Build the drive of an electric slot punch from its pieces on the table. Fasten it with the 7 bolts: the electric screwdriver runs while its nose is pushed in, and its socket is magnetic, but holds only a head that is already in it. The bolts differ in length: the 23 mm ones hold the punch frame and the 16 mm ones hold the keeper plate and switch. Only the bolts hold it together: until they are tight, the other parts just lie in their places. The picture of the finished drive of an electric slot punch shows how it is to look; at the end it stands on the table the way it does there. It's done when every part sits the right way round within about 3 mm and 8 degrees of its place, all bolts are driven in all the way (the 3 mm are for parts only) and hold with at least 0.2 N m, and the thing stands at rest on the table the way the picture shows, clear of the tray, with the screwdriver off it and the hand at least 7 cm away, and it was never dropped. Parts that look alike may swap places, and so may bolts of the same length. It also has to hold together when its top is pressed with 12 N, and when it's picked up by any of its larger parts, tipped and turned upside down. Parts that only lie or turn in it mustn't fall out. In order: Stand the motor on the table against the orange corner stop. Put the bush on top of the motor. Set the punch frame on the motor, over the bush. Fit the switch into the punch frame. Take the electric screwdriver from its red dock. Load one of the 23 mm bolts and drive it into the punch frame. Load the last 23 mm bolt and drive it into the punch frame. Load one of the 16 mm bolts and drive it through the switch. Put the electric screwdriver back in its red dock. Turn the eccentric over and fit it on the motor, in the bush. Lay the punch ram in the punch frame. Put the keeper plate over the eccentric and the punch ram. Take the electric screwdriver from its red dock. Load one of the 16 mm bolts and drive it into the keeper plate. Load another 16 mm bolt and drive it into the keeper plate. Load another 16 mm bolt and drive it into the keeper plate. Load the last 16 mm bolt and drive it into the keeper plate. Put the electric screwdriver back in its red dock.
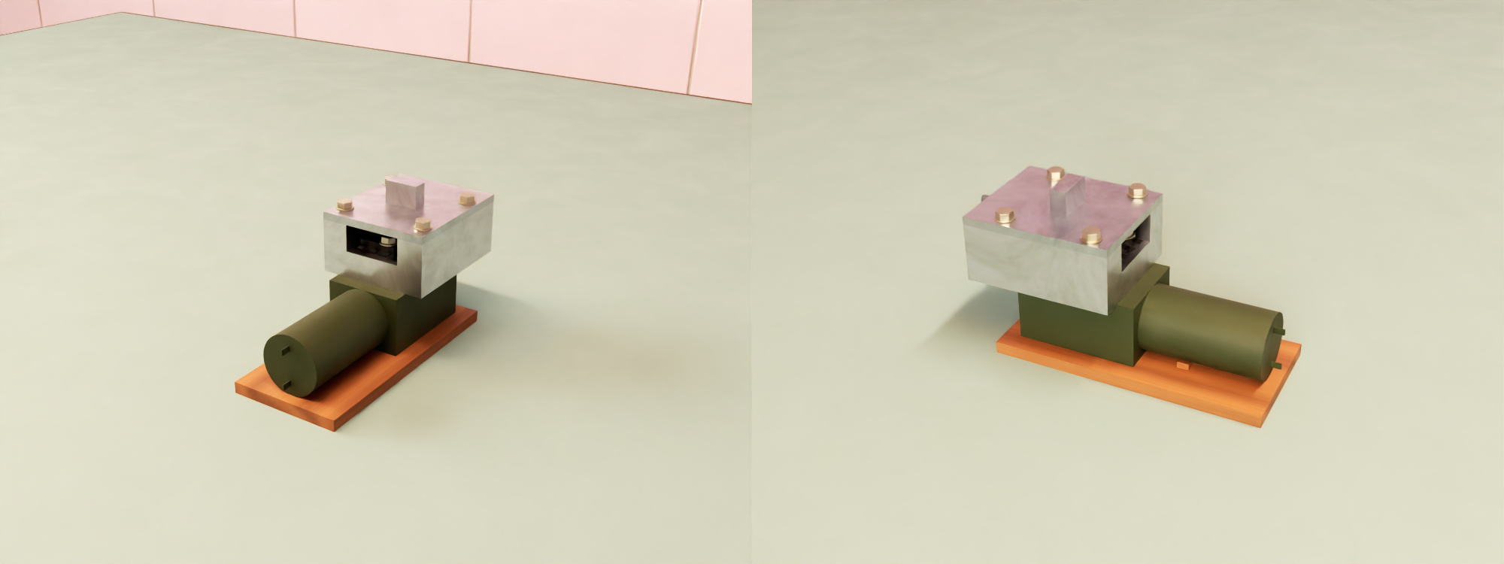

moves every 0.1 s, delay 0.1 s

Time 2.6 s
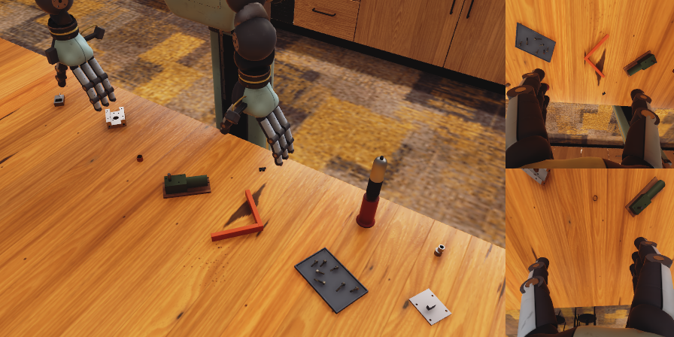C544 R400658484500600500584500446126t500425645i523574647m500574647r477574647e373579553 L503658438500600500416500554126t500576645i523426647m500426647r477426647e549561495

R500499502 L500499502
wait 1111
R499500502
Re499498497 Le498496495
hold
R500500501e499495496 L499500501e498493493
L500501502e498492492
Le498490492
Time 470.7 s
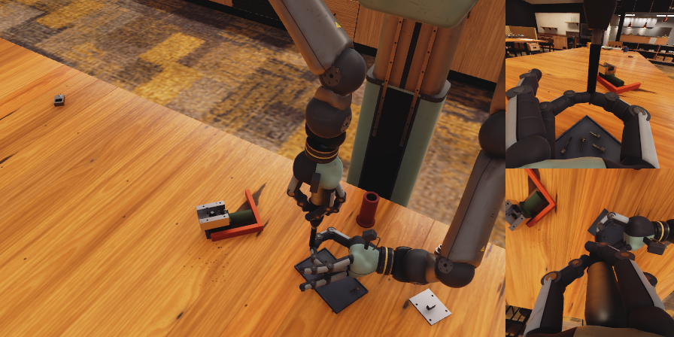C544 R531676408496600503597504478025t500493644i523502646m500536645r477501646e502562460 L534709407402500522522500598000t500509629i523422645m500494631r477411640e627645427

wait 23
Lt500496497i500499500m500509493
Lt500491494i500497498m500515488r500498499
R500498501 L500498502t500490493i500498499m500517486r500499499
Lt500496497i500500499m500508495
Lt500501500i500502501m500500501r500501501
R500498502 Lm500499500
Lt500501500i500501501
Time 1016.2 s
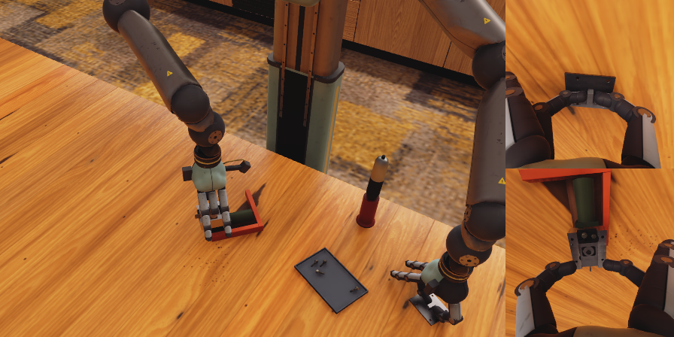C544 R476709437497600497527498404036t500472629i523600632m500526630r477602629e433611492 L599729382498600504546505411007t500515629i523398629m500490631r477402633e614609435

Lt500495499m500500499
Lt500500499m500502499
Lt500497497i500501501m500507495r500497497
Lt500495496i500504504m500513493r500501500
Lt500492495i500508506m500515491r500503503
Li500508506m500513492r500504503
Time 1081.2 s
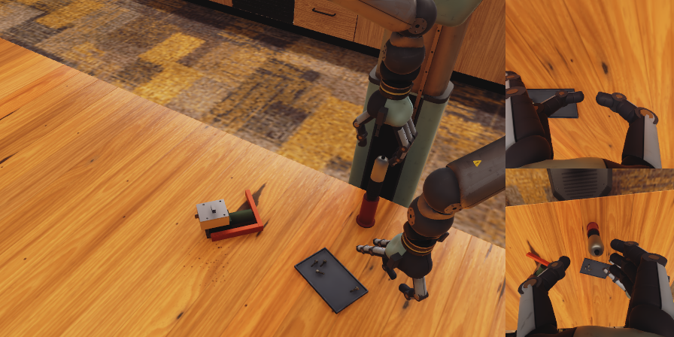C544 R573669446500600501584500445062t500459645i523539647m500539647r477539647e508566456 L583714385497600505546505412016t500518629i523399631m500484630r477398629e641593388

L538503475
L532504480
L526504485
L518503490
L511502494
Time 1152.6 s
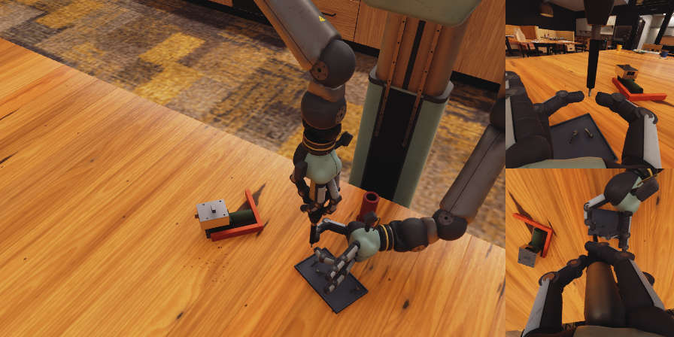C544 R532674411500600500572500431025t500490644i523502646m500533646r477500645e494565464 L537709409401501488488500599015t500517629i523399631m500485631r477398629e649656459

R490485507 L525497501499501497500
R483483511 L533498499499501495500
R475483516e481486517 L540497496499502493500
R467485521 L546495496498502491500
R461489523501500500500 L548494495498503489500
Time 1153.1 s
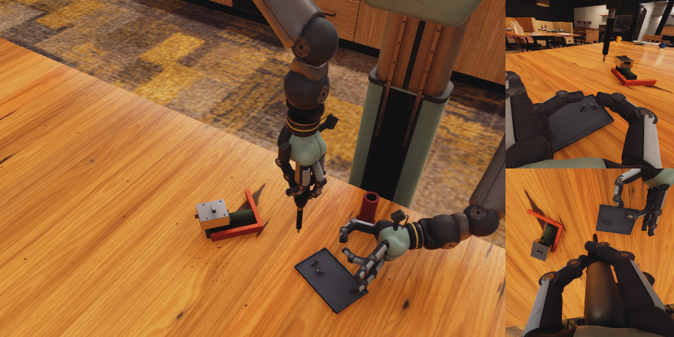C544 R521666417500600500572500431025t500490644i523502646m500533646r477499645e485559472 L556708407401512490490503599015t500517629i523399631m500485631r477398629e666654464

R457492524 L548494495498503487500
R457496523e478493527 L546495495498503486500
R457499524 L543497495497503485500
R457500524500500501500 L537497495497504483500
R457502524501500501500 L529498497497505480500
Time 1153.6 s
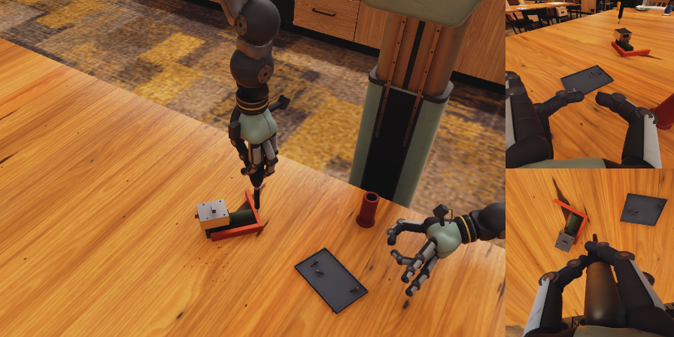C544 R497665430500600501572501431025t500490644i523502646m500533646r477499645e472556488 L581707404408539495498509600015t500517629i523399631m500485631r477398629e686645464

R457505524e485500525 L519500497497505477500
R458508523 L509502498496506475500
R462511521 L502503497496506474500
R466514520500500501500e489516520 L498505497496506474500
R473514517 L491506498496506474500
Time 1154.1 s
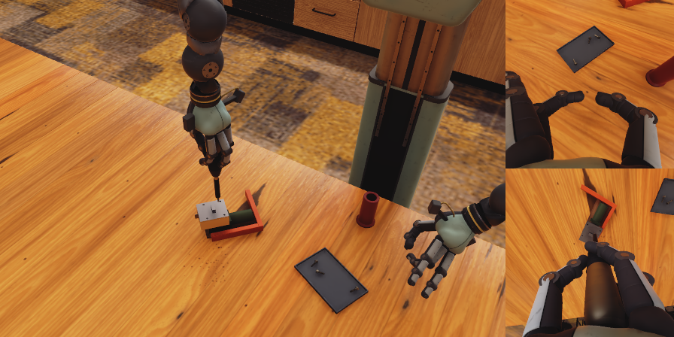C544 R475670441499600502573502431025t500490644i523502646m500533646r477499645e464560502 L586709403435576499514513598015t500517629i523399631m500485631r477398629e689641451

R481512513 L484507499496505474500
R490507506 L476507499496505477500
R497504504 L468508500497505479500
R500501501 L460508502497504482500
L454507503497503485500
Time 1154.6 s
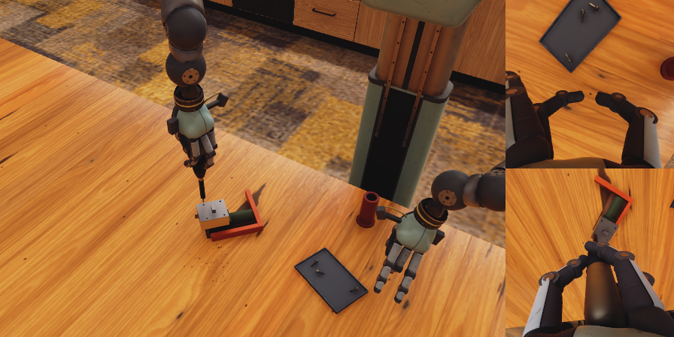C544 R469675444499600502572502431025t500490644i523502646m500533646r477499645e462563505 L572715402471596498527510596015t500517629i523399631m500485631r477398629e662647434

R501498501 L450507504498503486500
L452507505498503487500
L457509505498503489500
L461512504498502490500
L471512502499501493500
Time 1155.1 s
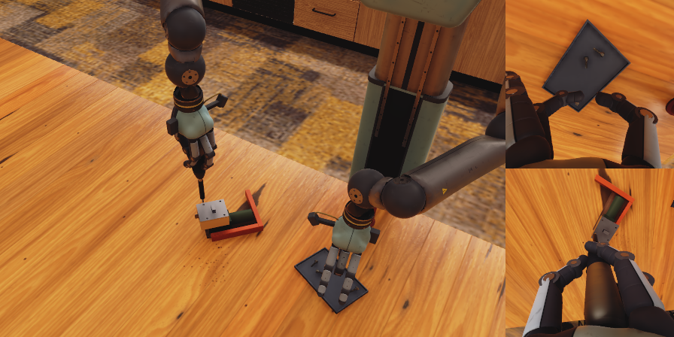C544 R469675445499600502572502431025t500490644i523502646m500533646r477499645e462563505 L547720404494600496534506594015t500517629i523399631m500485631r477398629e625644428

L481510502499501495500
L491507501
L497504500
L500502500
hold
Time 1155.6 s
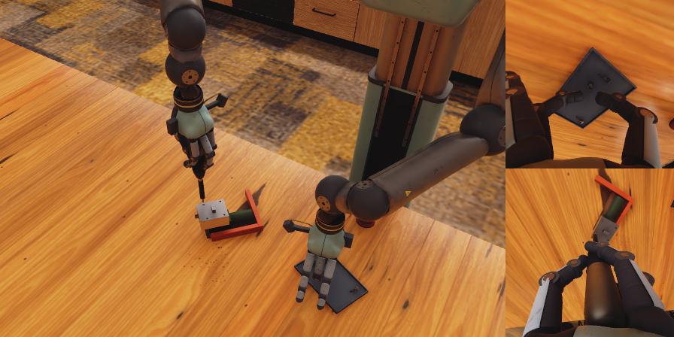C544 R469675445499600502572502431025t500490644i523502646m500533646r477499645e462563505 L541724404499600495535505593015t500517629i523399631m500485631r477398629e617641427

hold
hold
hold
hold
hold
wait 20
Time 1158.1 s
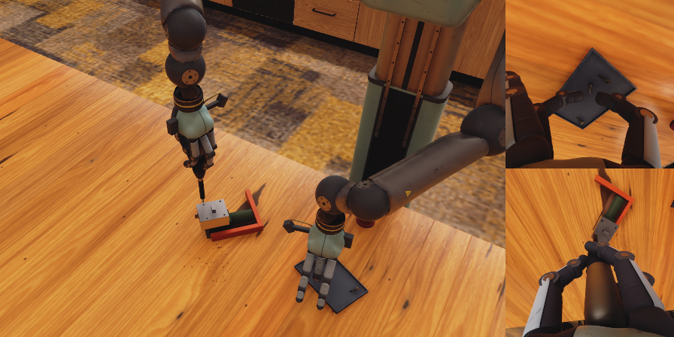C544 R469675445499600502572502431025t500490644i523502646m500533646r477499645e462563505 L541725404498600495535505593015t500517629i523399631m500485631r477398629e617641427

hold
hold
hold
hold
hold
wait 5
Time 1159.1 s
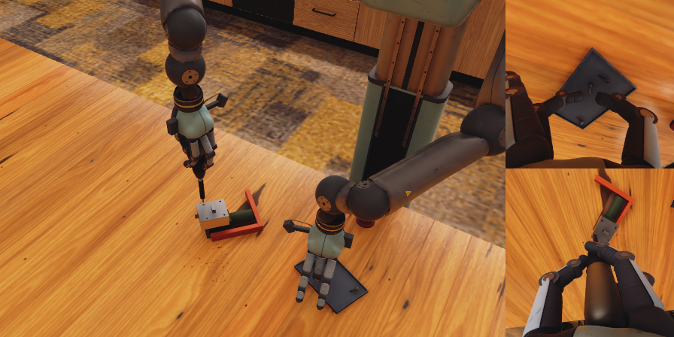C544 R469675445499600502572502431025t500490644i523502646m500533646r477499645e462563505 L541725404498600495535505593015t500517629i523399631m500485631r477398629e617641427

hold
hold
hold
hold
hold
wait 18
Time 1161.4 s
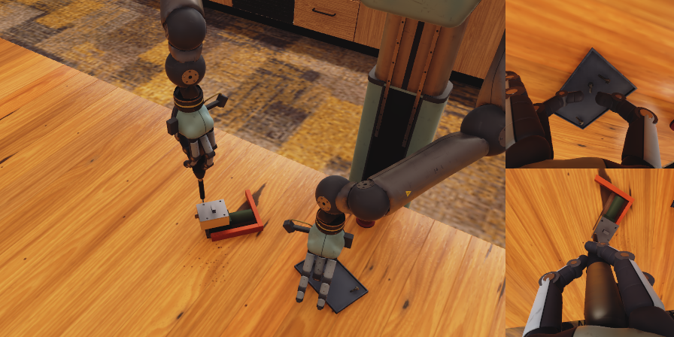C544 R469675445499600502572502431025t500490644i523502646m500533646r477499645e462563505 L541725404498600495535505593015t500517629i523399631m500485631r477398629e617641427

hold
hold
hold
hold
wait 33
R502499500
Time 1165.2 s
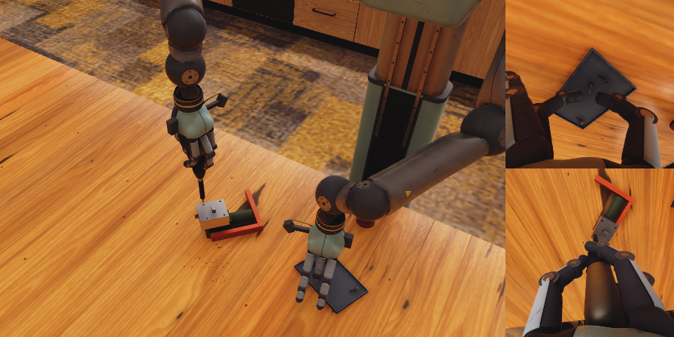C544 R469675445499600502572502431025t500490644i523502646m500533646r477499645e462563505 L541725404498600495535505593015t500517629i523399631m500485631r477398629e617641427

R502501499
R502501499
R502500500
hold
hold
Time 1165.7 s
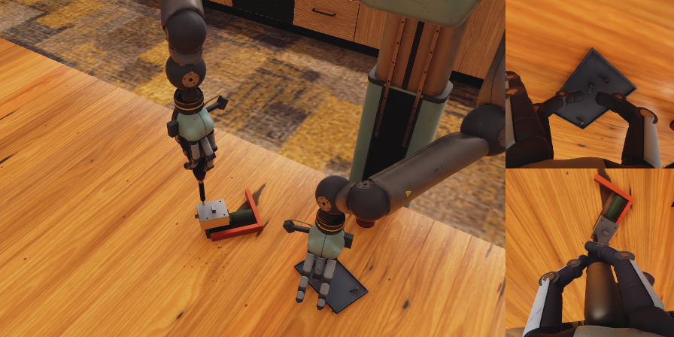C544 R469677444499600502572502431025t500490644i523502646m500533646r477499645e462564505 L541725404498600495535505593015t500517629i523399631m500485631r477398629e617641427

hold
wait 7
R502499500
R501500500
R501500500
R502499501
